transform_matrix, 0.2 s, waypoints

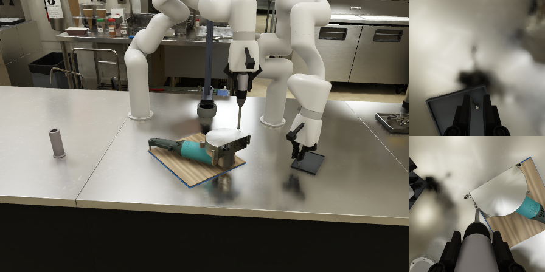R 411 136 308, 18 4 -98, 17 -99 -1, 38. L 451 366 59, 15 -15 -98, -71 -70 0, 15. Camera 1468 48 674, -88 -3 -48, -5 100 3
right matrix: 0.969 0.172 0.179 0.411 0.167 -0.985 0.041 0.136 0.183 -0.010 -0.983 0.308; gripper: 0.038
left matrix: 0.689 -0.710 0.148 0.451 -0.694 -0.705 -0.146 0.366 0.207 -0.002 -0.978 0.059; gripper: 0.015

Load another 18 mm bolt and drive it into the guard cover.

right gripper: 0.000
left matrix: 0.688 -0.710 0.148 0.451 -0.695 -0.704 -0.148 0.367 0.209 -0.001 -0.978 0.059
